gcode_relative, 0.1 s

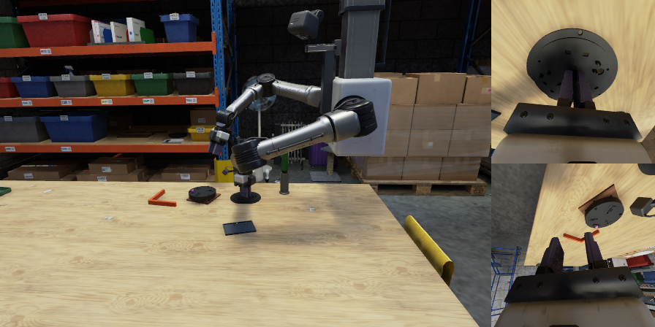R 600 -172 181, 33 27 -91, -64 77 0, 38. L 439 -28 19, 0 0 -100, -54 -84 0, 7. Base. Camera 324 1267 583, 8 -95 -31, -100 -8 -3

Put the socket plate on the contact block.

T2 G91 G1 X0.0 Y0.0 Z3.0 A0.0 B0.0 C0.0 S0.0
